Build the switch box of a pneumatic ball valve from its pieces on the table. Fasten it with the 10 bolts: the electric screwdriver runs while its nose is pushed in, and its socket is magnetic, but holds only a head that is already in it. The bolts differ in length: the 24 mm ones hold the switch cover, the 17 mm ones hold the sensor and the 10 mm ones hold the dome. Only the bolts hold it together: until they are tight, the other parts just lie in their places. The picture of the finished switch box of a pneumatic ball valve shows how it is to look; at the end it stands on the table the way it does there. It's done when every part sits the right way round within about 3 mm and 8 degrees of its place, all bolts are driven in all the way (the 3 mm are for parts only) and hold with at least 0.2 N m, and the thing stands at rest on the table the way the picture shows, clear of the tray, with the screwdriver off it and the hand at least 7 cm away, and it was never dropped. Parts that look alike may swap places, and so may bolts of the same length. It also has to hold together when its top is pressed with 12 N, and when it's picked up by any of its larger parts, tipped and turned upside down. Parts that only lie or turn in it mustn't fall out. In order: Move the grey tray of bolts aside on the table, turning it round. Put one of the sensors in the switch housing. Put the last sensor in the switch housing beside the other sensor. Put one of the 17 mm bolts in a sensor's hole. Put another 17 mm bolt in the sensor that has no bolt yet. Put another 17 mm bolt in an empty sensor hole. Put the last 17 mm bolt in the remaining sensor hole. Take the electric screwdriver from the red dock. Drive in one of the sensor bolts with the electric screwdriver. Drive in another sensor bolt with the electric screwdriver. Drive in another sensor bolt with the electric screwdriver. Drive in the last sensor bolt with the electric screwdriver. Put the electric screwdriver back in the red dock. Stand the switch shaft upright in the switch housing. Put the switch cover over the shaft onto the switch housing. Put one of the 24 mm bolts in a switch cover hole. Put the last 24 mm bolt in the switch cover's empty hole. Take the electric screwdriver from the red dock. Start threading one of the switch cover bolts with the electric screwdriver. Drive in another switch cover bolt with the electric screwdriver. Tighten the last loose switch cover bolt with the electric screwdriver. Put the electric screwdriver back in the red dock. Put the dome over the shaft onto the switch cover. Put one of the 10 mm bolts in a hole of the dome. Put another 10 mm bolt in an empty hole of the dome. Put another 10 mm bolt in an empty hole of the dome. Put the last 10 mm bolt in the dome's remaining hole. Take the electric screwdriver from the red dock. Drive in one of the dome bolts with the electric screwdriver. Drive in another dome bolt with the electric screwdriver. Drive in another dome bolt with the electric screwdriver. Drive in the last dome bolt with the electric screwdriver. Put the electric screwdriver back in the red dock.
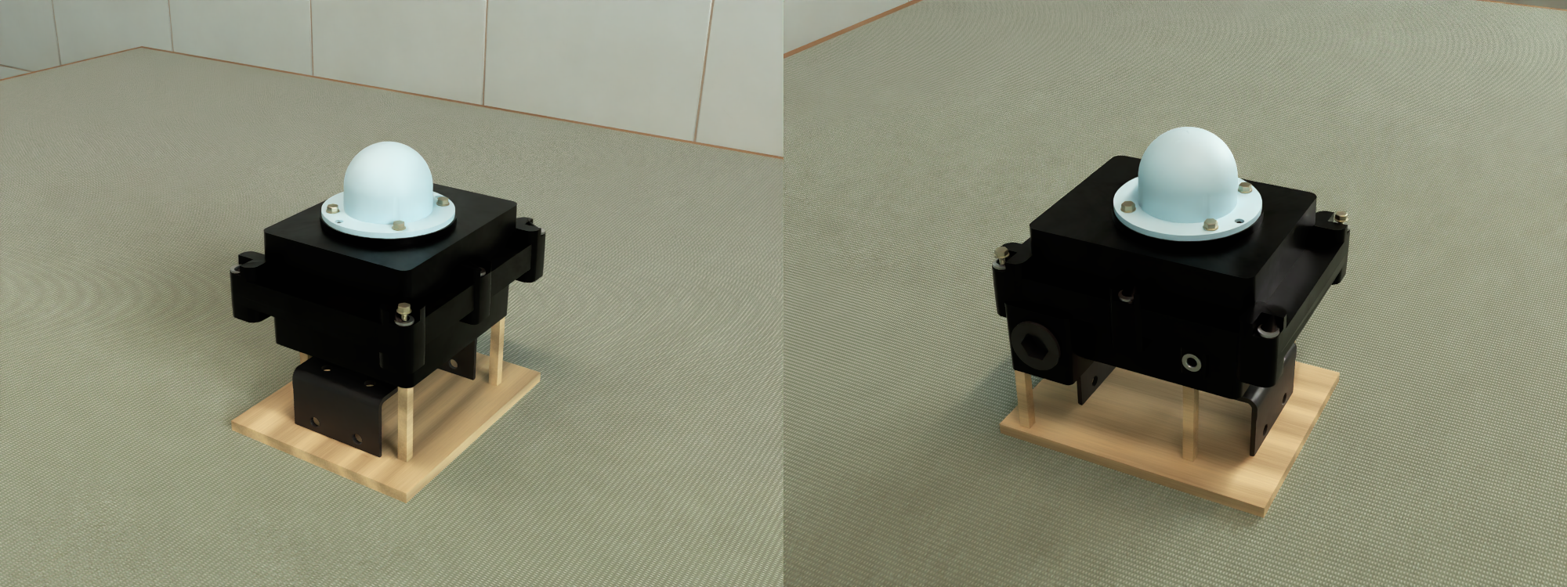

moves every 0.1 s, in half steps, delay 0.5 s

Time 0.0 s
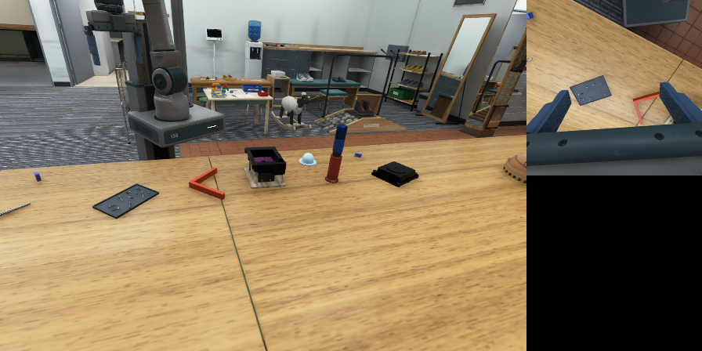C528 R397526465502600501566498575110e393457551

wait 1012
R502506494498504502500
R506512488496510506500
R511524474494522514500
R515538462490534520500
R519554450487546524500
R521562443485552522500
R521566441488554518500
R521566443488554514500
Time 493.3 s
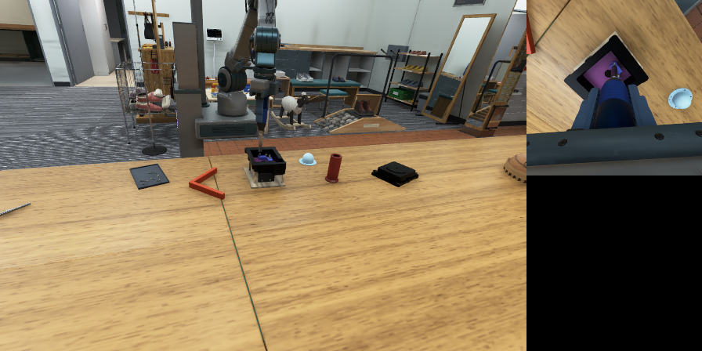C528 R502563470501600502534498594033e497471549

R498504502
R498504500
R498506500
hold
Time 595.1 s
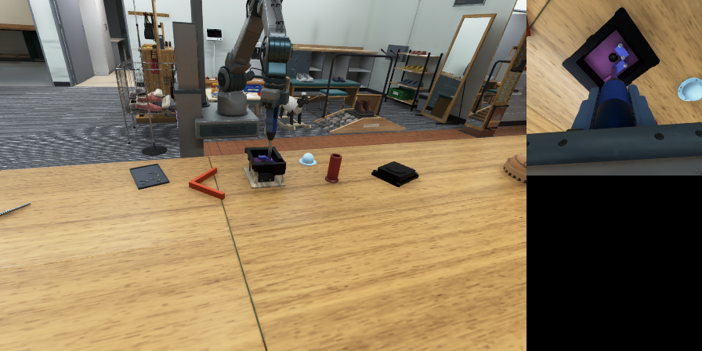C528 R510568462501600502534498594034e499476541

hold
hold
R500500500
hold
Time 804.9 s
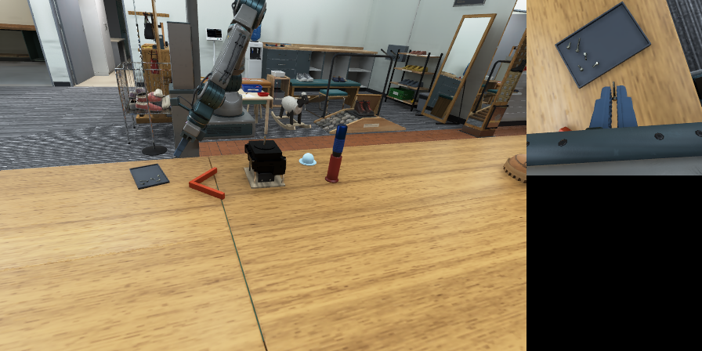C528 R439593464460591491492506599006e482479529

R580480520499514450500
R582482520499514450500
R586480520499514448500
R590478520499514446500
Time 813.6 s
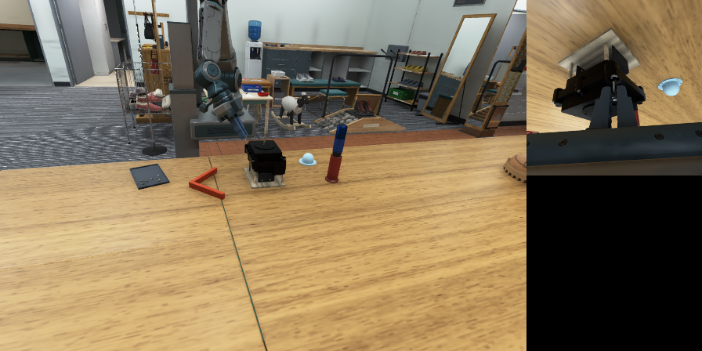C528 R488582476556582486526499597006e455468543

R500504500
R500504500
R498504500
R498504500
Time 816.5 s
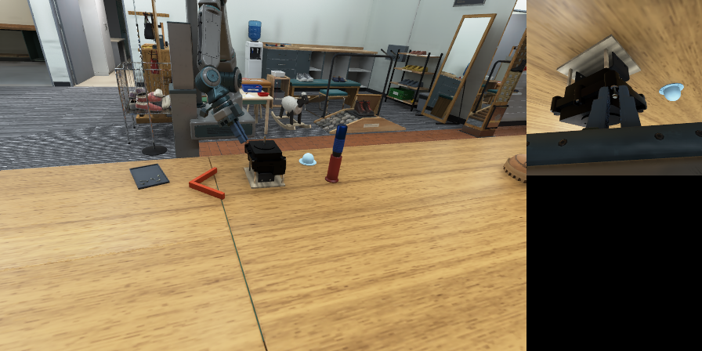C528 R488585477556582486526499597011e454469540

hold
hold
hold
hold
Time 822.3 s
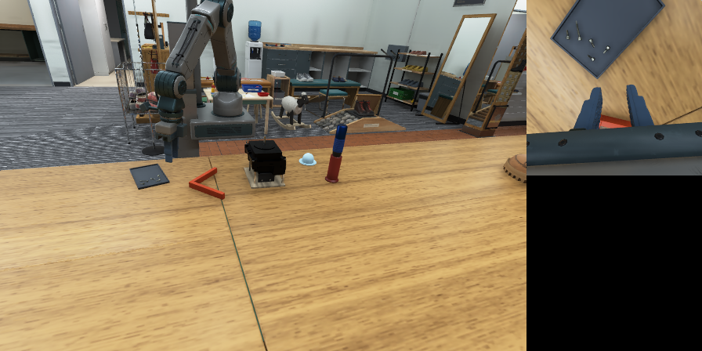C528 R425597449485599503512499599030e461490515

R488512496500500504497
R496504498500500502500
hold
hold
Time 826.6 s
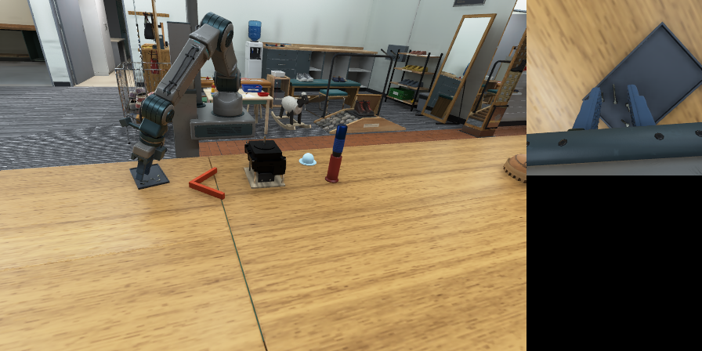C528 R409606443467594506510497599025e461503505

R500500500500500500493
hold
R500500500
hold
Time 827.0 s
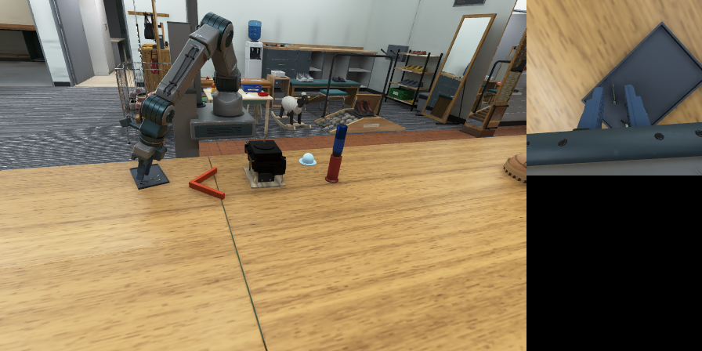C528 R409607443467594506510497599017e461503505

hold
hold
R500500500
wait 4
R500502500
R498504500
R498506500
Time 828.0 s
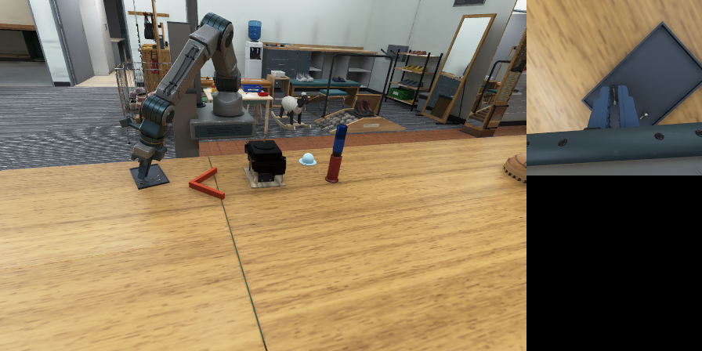C528 R409607443467594506510497599009e461503505

R496508500
R496508500
R496510500
R498508500
R498508502
R498506502
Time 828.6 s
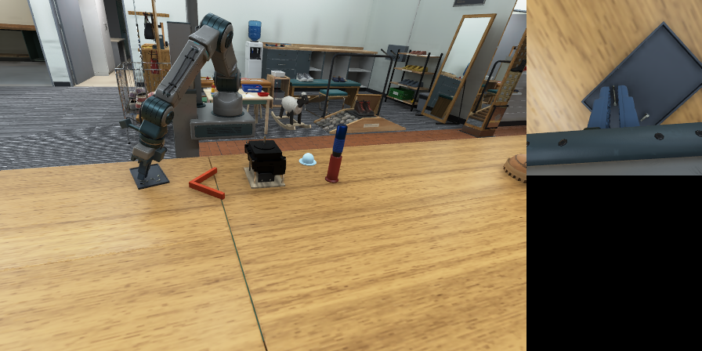C528 R409608443467594506510497599009e461504505

R498506502
R500506500
hold
R500500500
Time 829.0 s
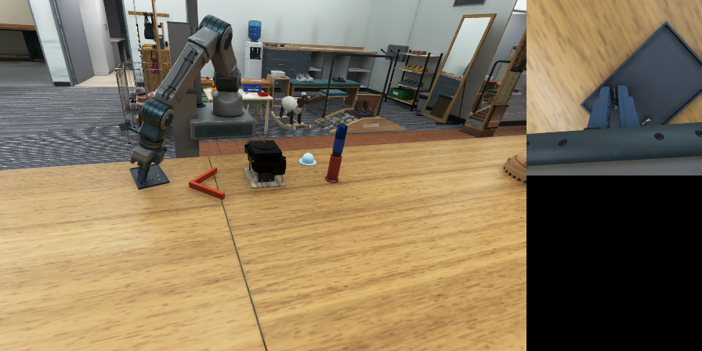C528 R408610443467594506510497599009e461505504

hold
hold
hold
hold
hold
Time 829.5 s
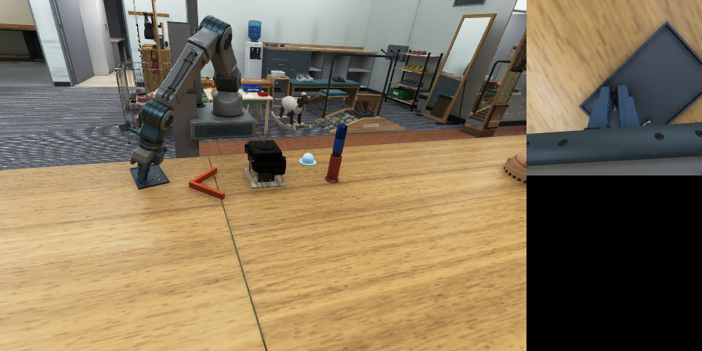C528 R408610443467594506510497599009e460505504

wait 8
R500500500500500500497
hold
R500500500500500500497
hold
hold
R500500500500500500506
hold
hold
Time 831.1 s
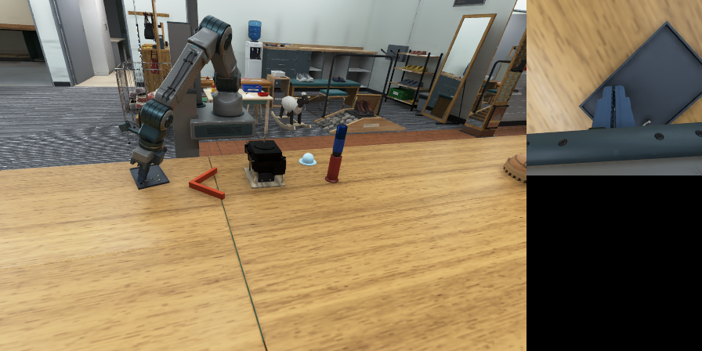C528 R408610443467594506510497599002e460505504

hold
hold
hold
hold
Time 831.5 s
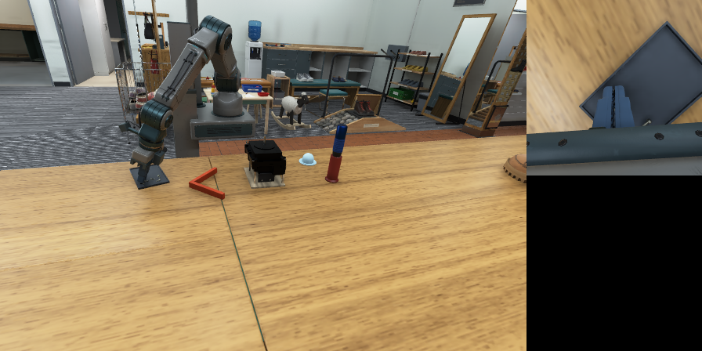C528 R408610443467594506510497599002e460505504

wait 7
R498498502
R496498506
R494498508
R494500510
R494500510
R494500510
R496500506
hold
hold
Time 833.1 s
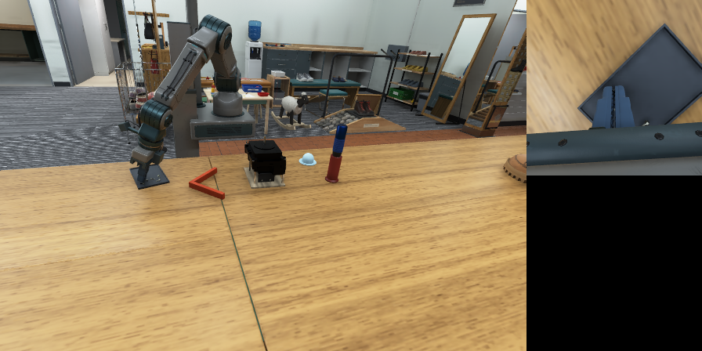C528 R407610445467594506510497600002e460504504

hold
hold
hold
hold
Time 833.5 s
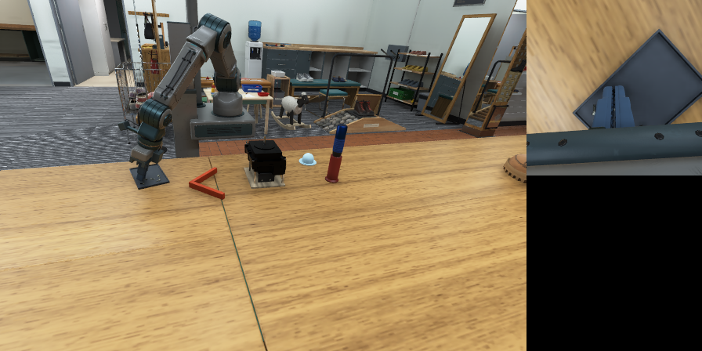C528 R406610446467594506510497599002e460504505

hold
R500500502500500500515
R500500502500500500507
hold
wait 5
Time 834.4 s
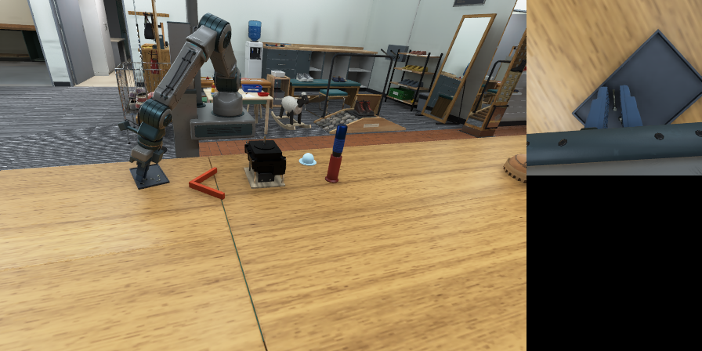C528 R406610446467594506510497599009e460504505

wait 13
R500496500
R502494500
R504488498500500504500
R508486498500500508500
R512486500502500518500
R516490500503500528505
R520494500505500540500
R520496498507500548500
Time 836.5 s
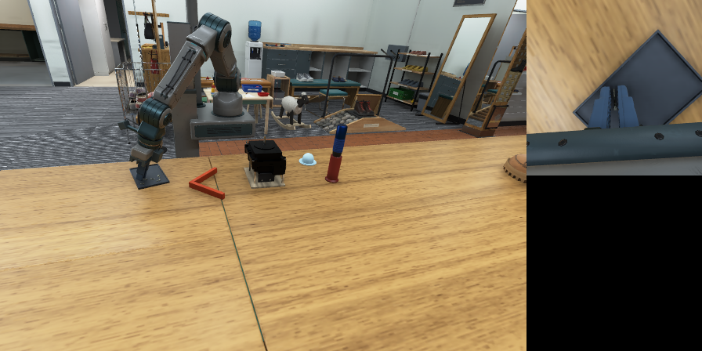C528 R407609446465594506510497599009e460503505

R518498498505500548500
R516498496505500542500
R510498498503500530500
R506498500502500520503
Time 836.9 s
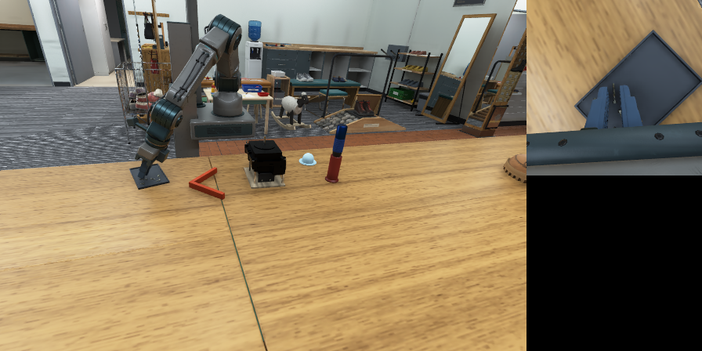C528 R410607446450586508510497599014e474506504

R502498500
R502500500500500504496
hold
hold
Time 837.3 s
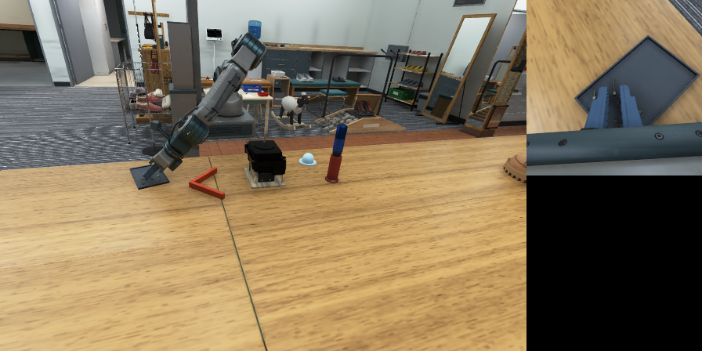C528 R414606445427567510511497599014e491518503

hold
hold
hold
hold
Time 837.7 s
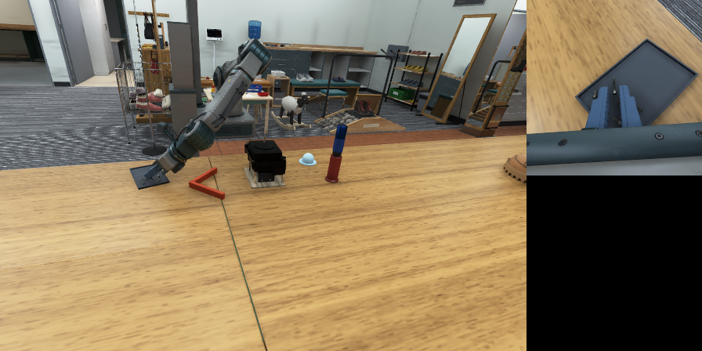C528 R414606445425565510511497599013e494521503

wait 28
R498502500
R496504500
R492506500
R492506502
R492508502
R492508502
R490506500
R492506500502500500500
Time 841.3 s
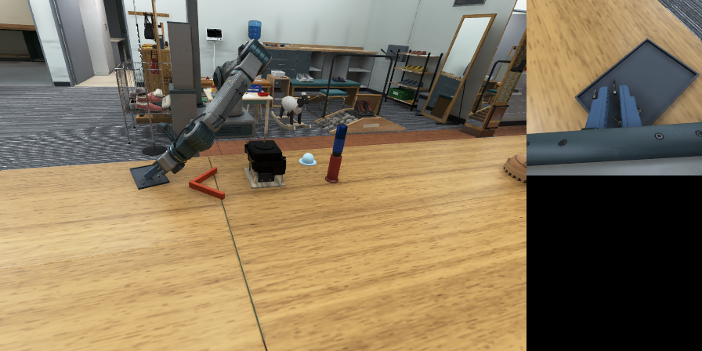C528 R413607445425565510511497599013e493521503

R496506500
R498506502
R498504502
R498506502
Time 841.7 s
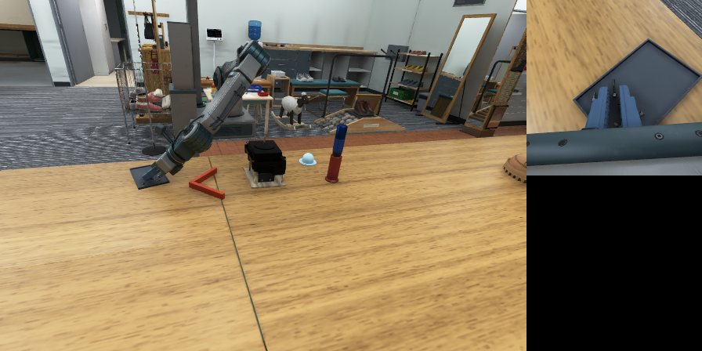C528 R411609445425565510511497599013e492522502

R502500500
R502500500
hold
hold
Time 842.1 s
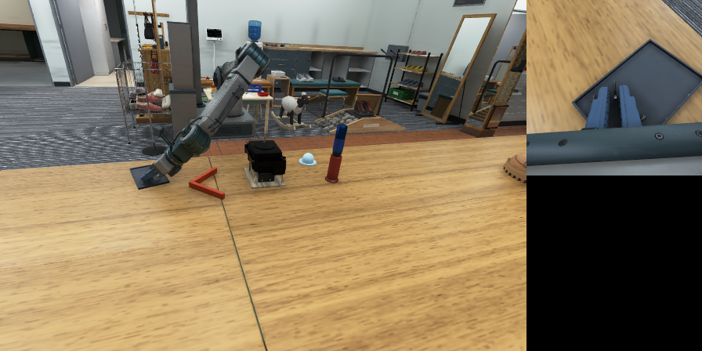C528 R411609445425565511511497599013e492523501

hold
hold
hold
hold
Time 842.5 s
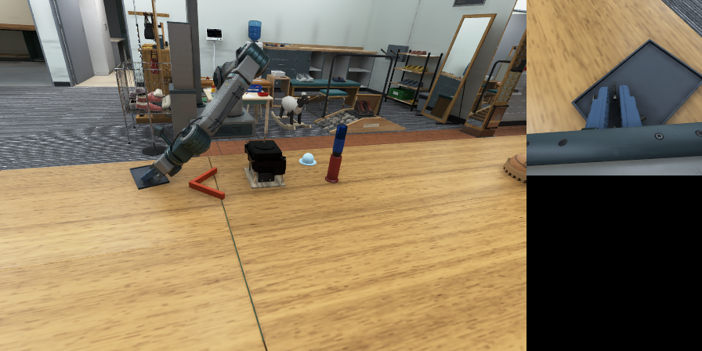C528 R411609445425565511511497599013e492523502

hold
hold
hold
hold
R500500500500500500495
hold
R500500500500500500497
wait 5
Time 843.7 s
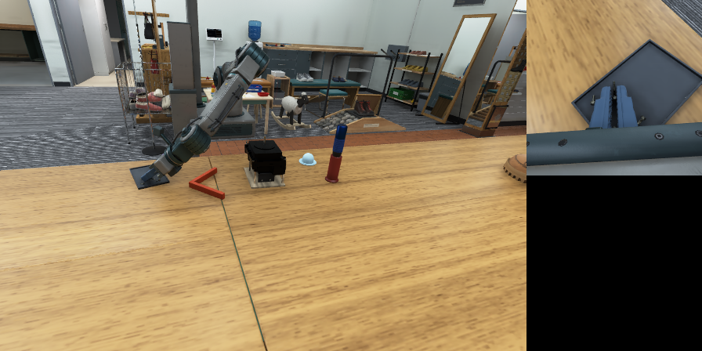C528 R411609445425565511511497599006e492523502

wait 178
R502496502
R508490500498500500500
R518478498496504500500
R530466493492508500500
R542452487486516502500
R554444481478524501500
R567442478472532503500
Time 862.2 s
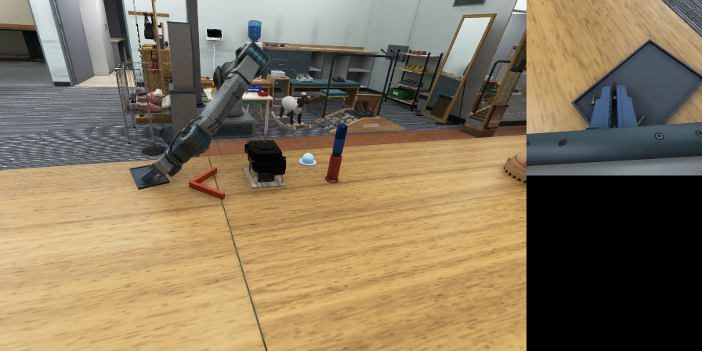C528 R411609445425565510511497599006e492522502

R573442474466538503500
R579448472464542503500
R581454472462542503500
R581462472460544503500
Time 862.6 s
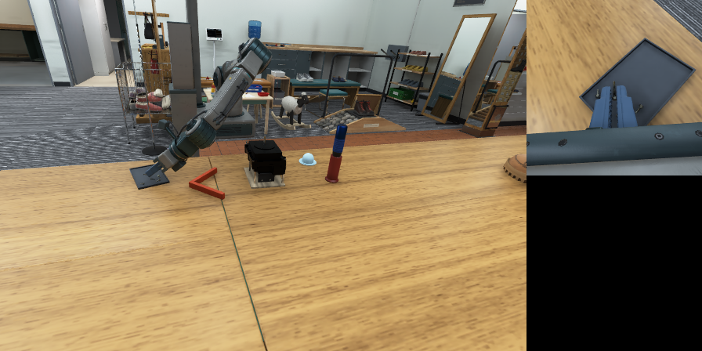C528 R420600443425566512521507597006e496518505

R583466476460544503500
R587470480458546503500
R590472482458546503500
R588474484458548503500
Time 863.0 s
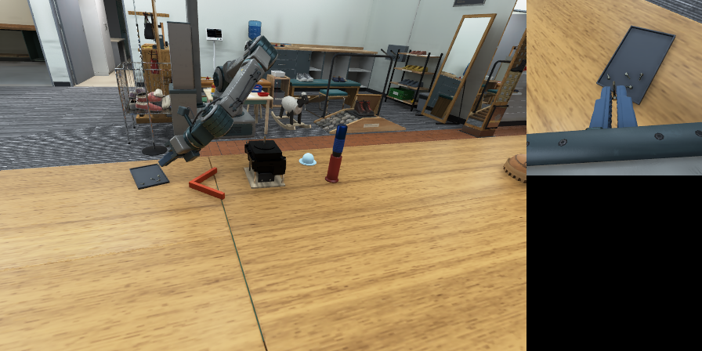C528 R433590438428567515544527586006e500519507

R584476486456548503500
R582478490456548503500
R584480494456548503500
R582484498456548503500
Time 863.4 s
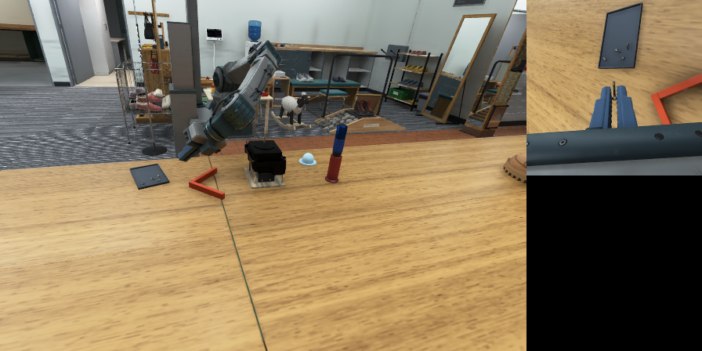C528 R451584433431570517566550556006e504523507

R582486504456548503500
R582490508456548501500
R582490512456548501500
R580492518456548503500
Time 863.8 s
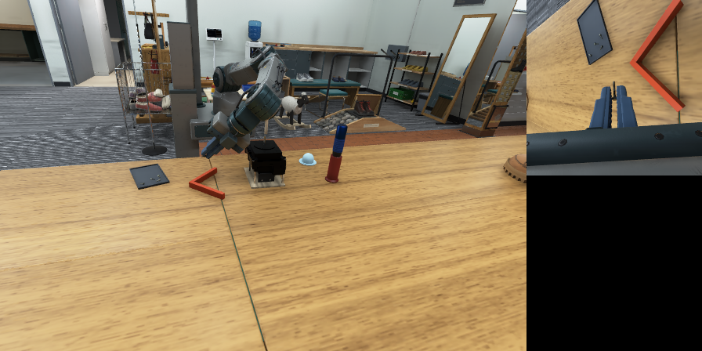C528 R469579431436574517576563514006e506526507

R579494524456548503500
R575498526458548503500e547498535
R573500528458548503500
R573504530456548503500
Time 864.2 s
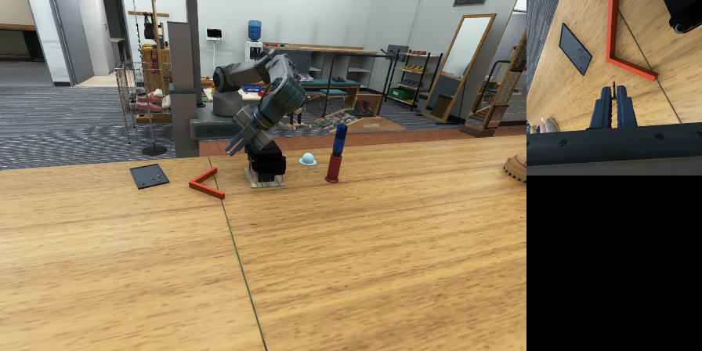C528 R488576431440579514571560463006e510527509

R573504534456548503500
R571508538456548503500
R569514538458546503500
R565518538460542501500
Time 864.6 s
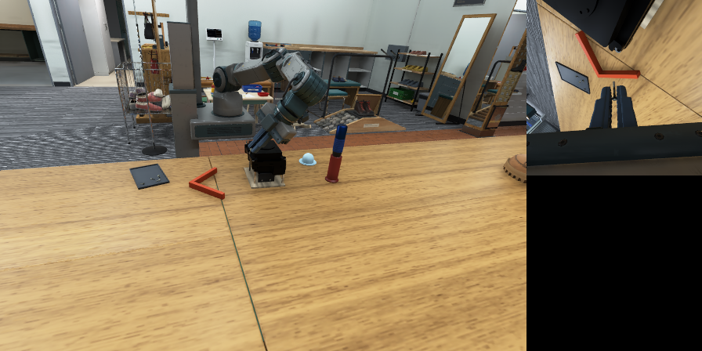C528 R503576436442581509550545426006e520526516

R555516533466536501500
R537514523476526501500
R522510511486516502500
R508506504494508500500
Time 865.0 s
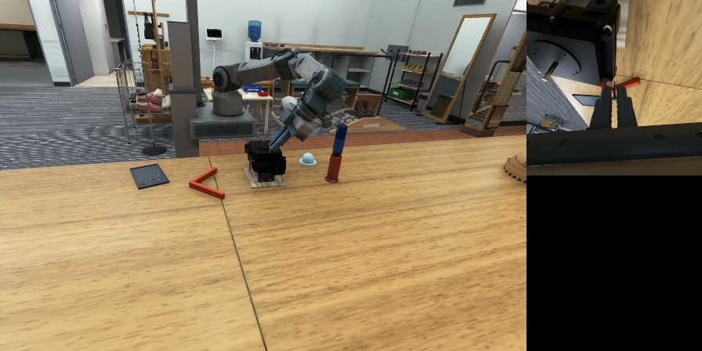C528 R516577442443582504525522406006e530526526

hold
R500498500
hold
hold
